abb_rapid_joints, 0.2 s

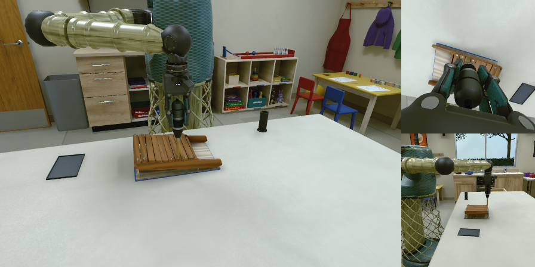R joints 90 29 88 98 90 89 -121, 746 -9 213, -1 -1 -100, 18 -98 1, 35. Torso joints 675. Base. Camera 1463 4 517, -89 8 -45, 8 100 2
MoveAbsJ [89.8,29.1,88.2,98.3,89.7,88.7,-121.4], vmax, fine, tool0;
g_MoveTo 35.2;
Set_torso [675.3];
Set_base [0.0,0.0,0.0];

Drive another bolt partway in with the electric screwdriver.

MoveAbsJ [89.8,29.3,88.2,98.7,89.5,88.4,-121.2], vmax, fine, tool0;
g_MoveTo 25.3;
